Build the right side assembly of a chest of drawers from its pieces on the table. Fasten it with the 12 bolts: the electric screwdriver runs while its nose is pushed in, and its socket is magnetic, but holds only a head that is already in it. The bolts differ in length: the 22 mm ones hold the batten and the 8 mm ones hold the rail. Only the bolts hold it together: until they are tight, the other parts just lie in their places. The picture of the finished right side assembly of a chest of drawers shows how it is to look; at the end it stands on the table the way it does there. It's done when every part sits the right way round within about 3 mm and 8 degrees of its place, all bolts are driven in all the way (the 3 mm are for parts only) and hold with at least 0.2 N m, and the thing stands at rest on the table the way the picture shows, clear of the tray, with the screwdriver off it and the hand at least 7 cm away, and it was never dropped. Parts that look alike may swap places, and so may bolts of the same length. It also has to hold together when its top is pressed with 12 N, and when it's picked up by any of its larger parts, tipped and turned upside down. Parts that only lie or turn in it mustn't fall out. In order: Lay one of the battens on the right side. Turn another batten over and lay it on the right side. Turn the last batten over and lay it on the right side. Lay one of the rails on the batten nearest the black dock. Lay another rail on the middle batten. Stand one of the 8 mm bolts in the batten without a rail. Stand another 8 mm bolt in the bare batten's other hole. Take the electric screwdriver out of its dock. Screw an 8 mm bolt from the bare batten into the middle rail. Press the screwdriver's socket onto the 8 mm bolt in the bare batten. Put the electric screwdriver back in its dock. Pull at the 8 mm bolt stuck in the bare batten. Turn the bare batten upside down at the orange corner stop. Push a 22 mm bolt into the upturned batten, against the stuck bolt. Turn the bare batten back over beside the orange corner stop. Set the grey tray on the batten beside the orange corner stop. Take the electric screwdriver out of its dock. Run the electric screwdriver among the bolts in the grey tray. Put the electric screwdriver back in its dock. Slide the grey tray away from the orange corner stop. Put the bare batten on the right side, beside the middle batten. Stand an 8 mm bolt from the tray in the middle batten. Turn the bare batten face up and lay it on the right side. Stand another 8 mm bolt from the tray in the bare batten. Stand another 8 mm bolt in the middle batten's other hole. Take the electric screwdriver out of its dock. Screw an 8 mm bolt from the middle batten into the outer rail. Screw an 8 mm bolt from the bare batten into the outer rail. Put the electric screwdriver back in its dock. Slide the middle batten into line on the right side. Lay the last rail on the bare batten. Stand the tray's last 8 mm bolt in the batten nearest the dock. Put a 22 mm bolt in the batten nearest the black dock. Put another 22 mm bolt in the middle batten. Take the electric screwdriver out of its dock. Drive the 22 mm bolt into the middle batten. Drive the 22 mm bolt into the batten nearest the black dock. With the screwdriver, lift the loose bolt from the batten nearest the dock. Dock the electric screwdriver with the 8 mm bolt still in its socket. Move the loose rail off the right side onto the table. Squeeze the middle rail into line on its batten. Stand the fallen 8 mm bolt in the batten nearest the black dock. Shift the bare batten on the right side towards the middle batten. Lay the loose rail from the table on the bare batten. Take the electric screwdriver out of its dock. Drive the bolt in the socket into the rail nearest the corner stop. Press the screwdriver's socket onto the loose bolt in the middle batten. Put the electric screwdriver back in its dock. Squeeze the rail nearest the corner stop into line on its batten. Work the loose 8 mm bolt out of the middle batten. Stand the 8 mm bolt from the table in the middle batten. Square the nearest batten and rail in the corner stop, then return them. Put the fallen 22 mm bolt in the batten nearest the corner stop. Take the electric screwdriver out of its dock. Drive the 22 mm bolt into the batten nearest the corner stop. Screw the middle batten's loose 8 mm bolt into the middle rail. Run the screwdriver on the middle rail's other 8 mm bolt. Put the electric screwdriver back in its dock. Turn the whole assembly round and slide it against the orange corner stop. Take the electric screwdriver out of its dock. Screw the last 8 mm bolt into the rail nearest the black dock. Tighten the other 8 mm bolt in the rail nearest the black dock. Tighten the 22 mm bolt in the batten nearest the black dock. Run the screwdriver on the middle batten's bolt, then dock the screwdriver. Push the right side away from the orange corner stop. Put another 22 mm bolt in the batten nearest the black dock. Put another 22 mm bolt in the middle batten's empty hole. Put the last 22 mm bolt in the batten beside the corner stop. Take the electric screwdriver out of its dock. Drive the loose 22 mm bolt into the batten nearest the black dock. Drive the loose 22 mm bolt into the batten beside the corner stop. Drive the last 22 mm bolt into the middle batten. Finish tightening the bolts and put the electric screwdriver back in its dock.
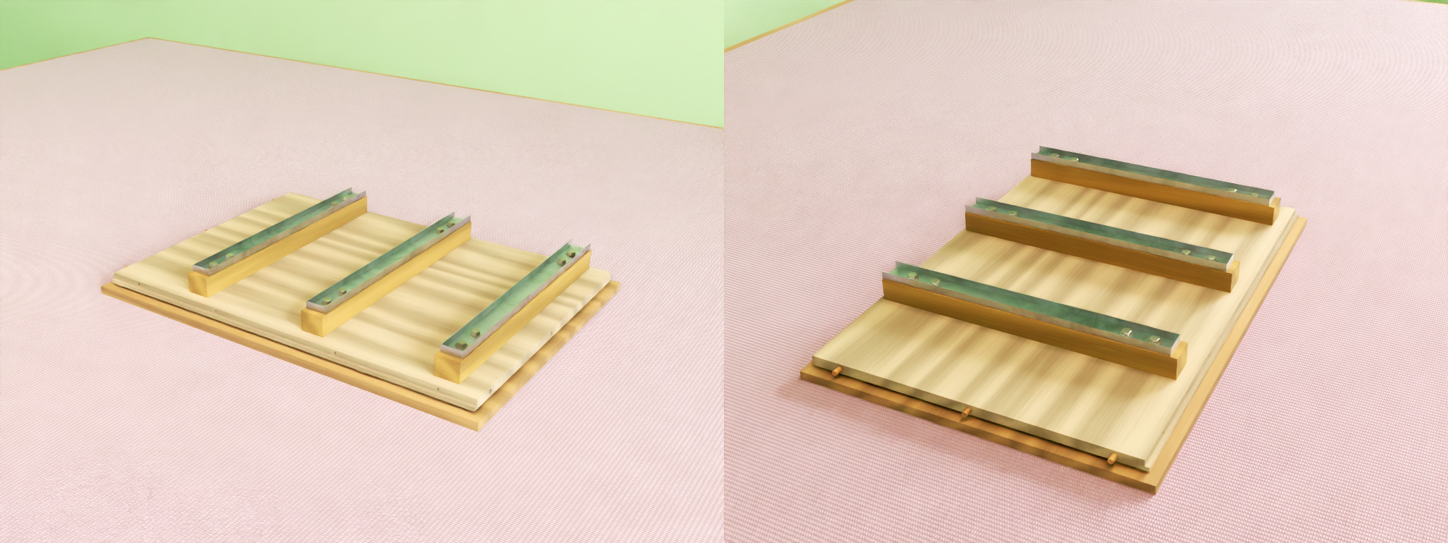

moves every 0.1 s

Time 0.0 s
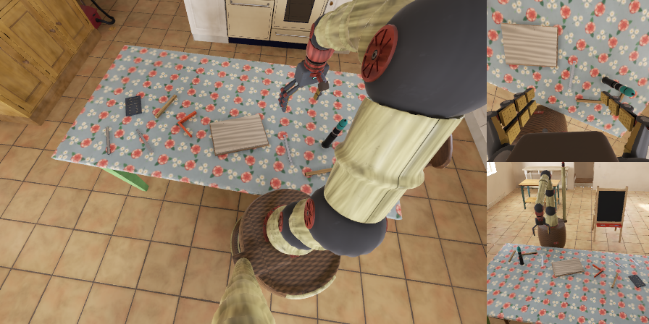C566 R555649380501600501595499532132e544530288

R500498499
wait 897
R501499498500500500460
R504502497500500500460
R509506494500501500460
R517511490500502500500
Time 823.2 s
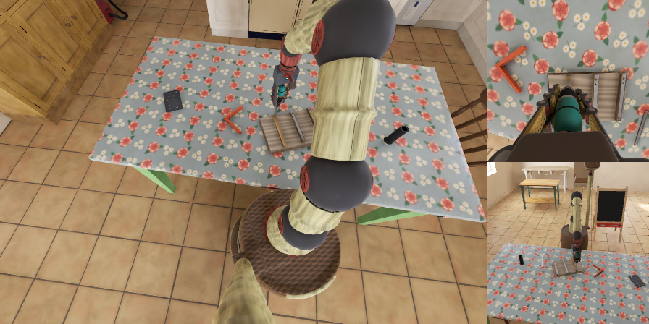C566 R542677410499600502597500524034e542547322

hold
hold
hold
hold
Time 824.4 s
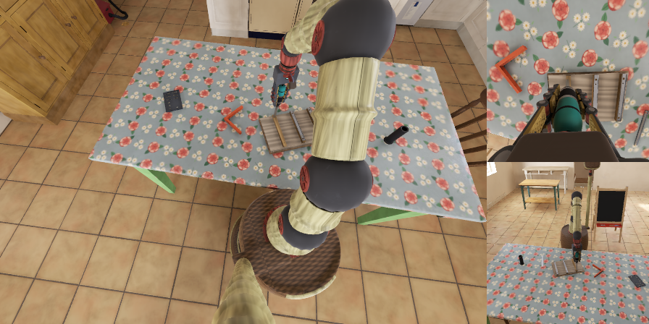C566 R542677410499600502597500524034e542547322

hold
hold
hold
hold
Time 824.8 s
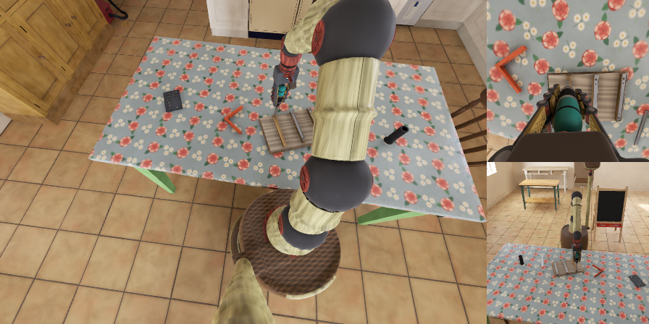C566 R542677410499600502597500524034e542547322

hold
hold
hold
hold
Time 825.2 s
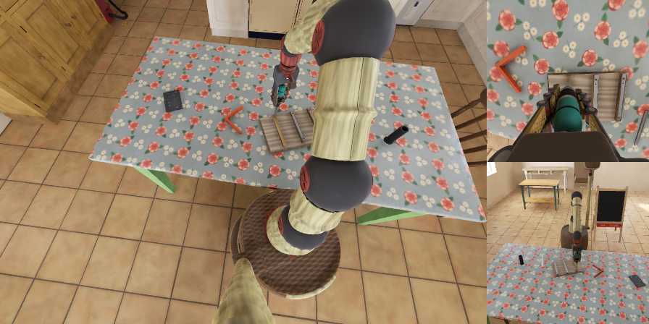C566 R542677410499600502597500524034e542547322

hold
hold
hold
hold
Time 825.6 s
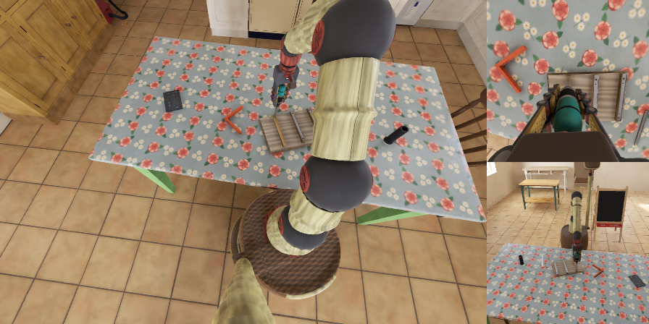C566 R542677410499600502597500524034e542547322

hold
hold
hold
hold
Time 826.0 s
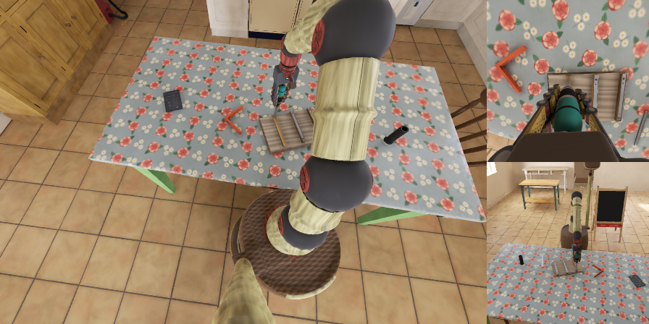C566 R542677410499600502597500524034e542547322

hold
hold
hold
hold
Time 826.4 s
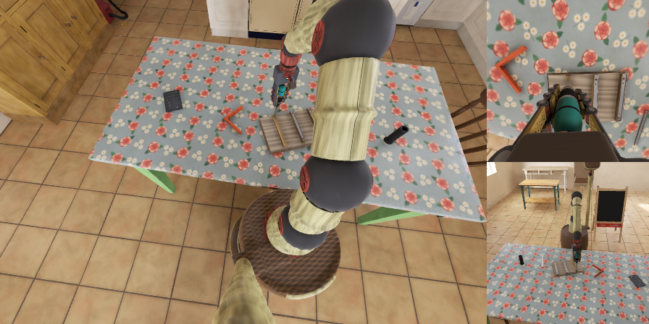C566 R542677410499600502597500524034e542547322

hold
hold
hold
hold
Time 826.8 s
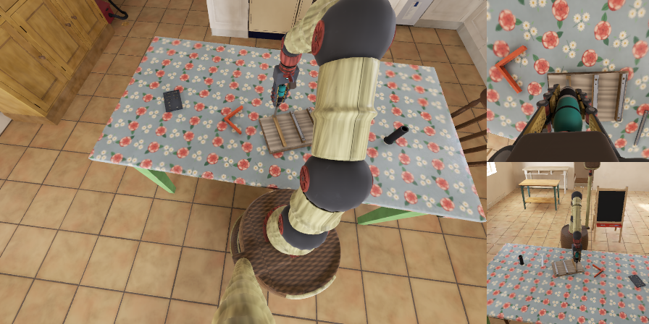C566 R542677410499600502597500524034e542547322

hold
hold
hold
hold
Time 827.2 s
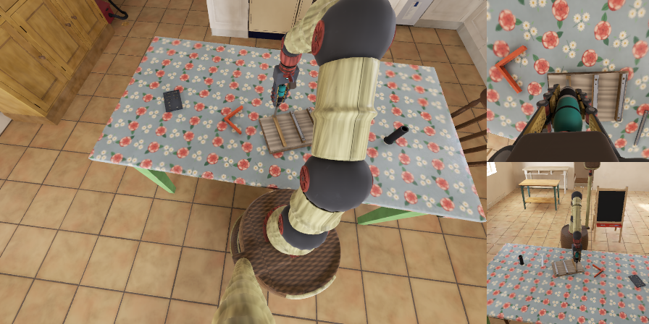C566 R542677410499600502597500524034e542547322

hold
hold
hold
hold
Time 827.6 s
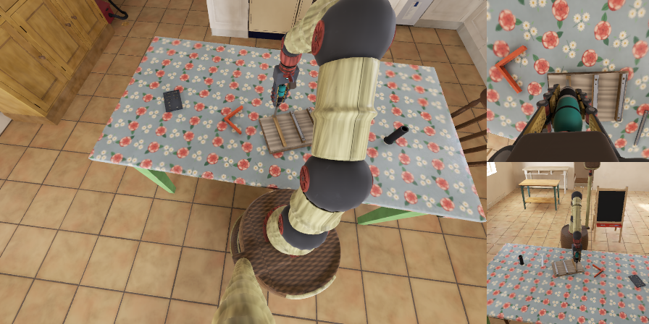C566 R542677410499600502597500524034e542547322

hold
hold
hold
hold
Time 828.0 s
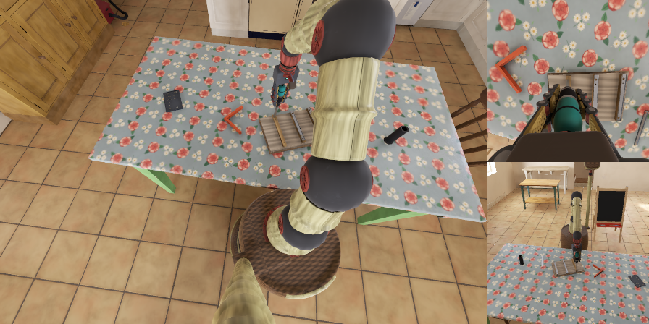C566 R542677410499600502597500524034e542547322

hold
hold
hold
hold
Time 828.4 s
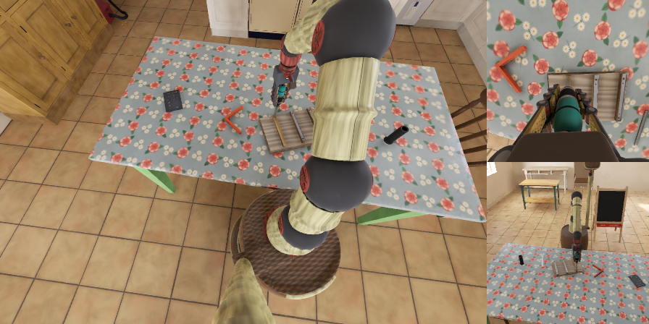C566 R542677410499600502597500524034e542547322

hold
hold
hold
hold
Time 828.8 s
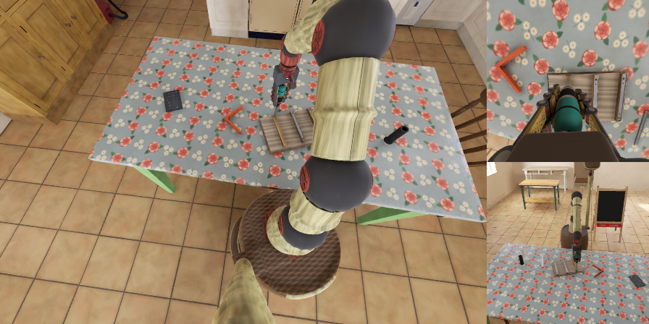C566 R542677410499600502597500524034e542547322

hold
hold
hold
hold
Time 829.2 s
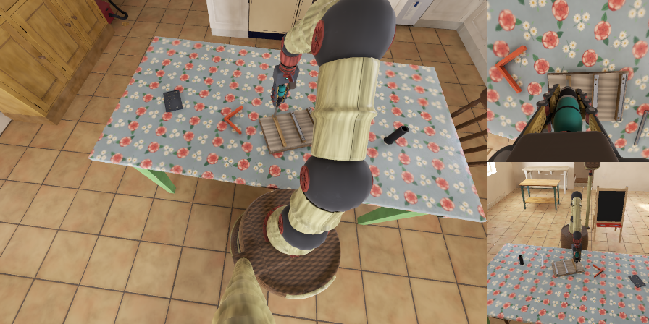C566 R542677410499600502597500524034e542547322

hold
hold
hold
hold
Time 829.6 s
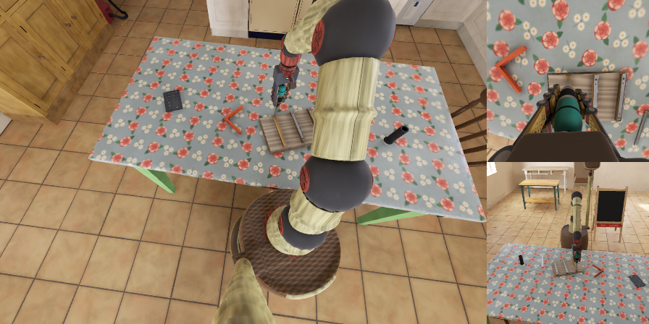C566 R542677410499600502597500524034e542547322

hold
hold
hold
hold
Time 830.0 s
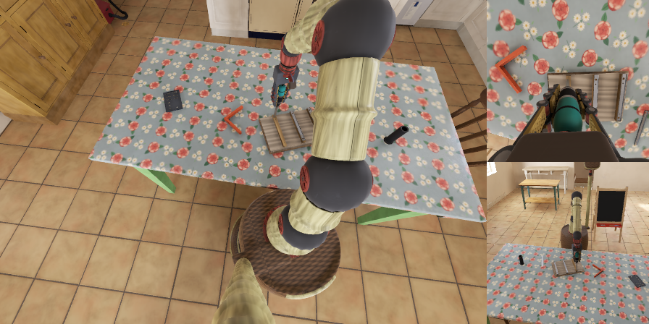C566 R542677410499600502597500524034e542547322

R501500499
R501501499
hold
R501501499
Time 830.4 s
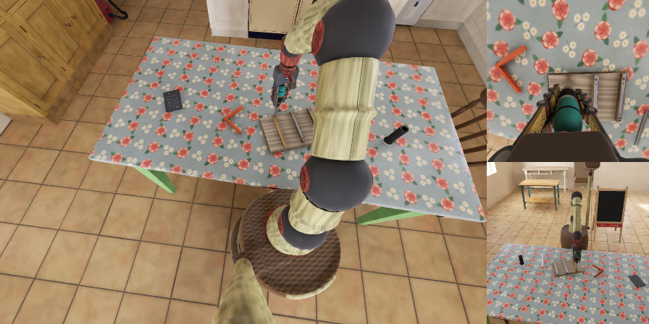C566 R543677410499600501597500524034e542548323

R502502499
hold
hold
R501501499
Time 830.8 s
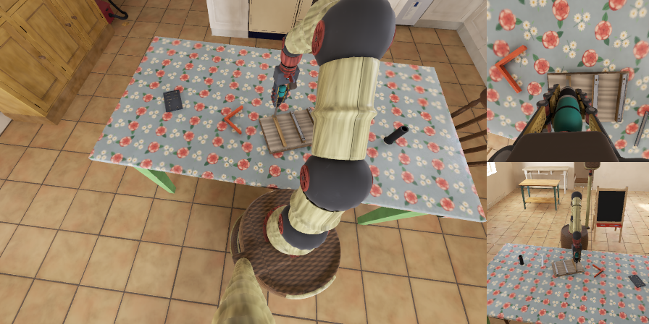C566 R543677410499600501597501524034e543548323

R501502499
hold
hold
hold
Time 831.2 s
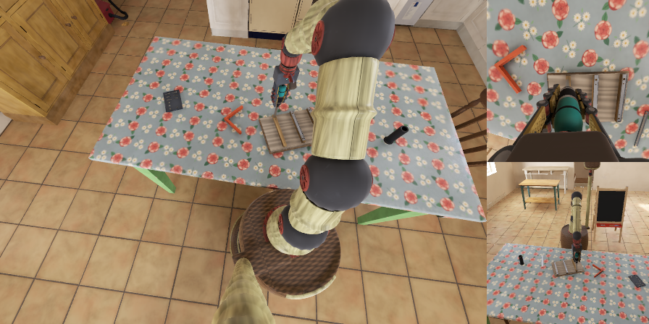C566 R543677410499600501597501524034e542548323

R501502499
hold
hold
hold
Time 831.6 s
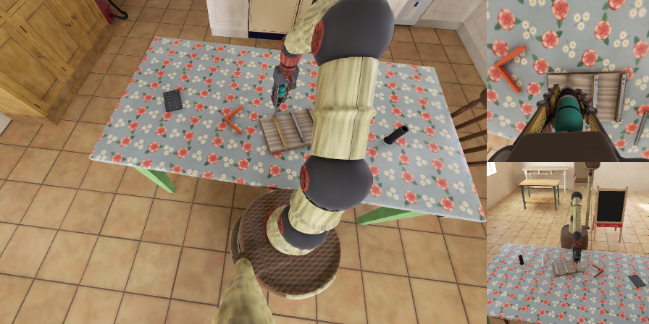C566 R543677410499600501597500524034e542548323

hold
hold
hold
hold
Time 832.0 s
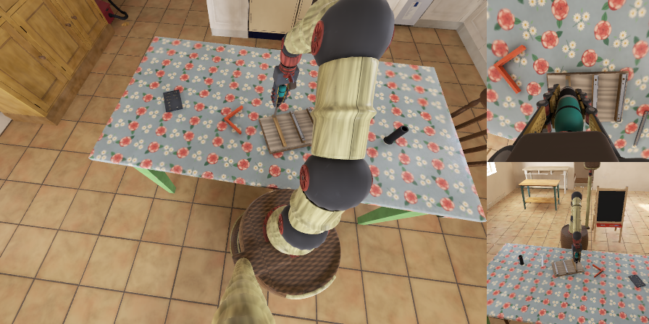C566 R543677410499600501597500525034e542548323

hold
hold
hold
R500501498
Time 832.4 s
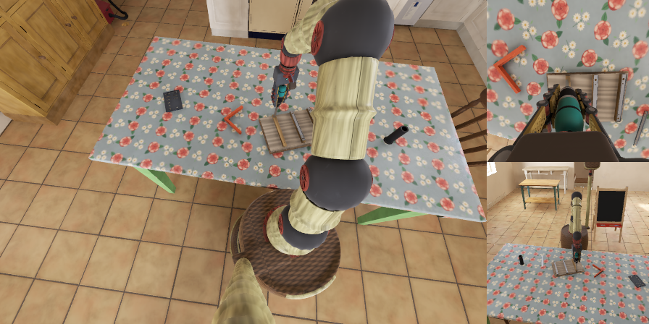C566 R543677410499600501597500524034e542548323

R500500498
R500500498
R500499499
hold
